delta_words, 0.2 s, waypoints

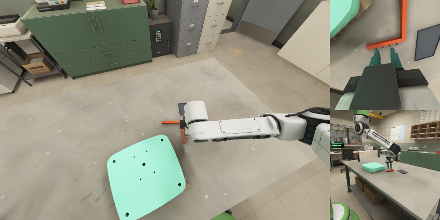R 117 561 247, 3 99 14, 0 -14 99, 31. Base. Head -20 56. Camera 1387, 0 83 56, 100 0 0

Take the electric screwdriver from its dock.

R left 14 up 14 away 20 open 40 B500500500
